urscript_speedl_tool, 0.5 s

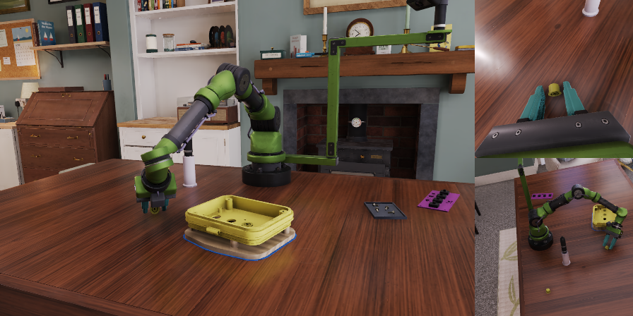R -228 319 957, -22 70 67, 95 0 32, 38. Camera 343, 0 20 98, 100 2 0

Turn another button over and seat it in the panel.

speedl(in_tool([-0.008, 0.001, -0.003, 0.01, 0.50, 0.01]), a=5)
rq_move(153)
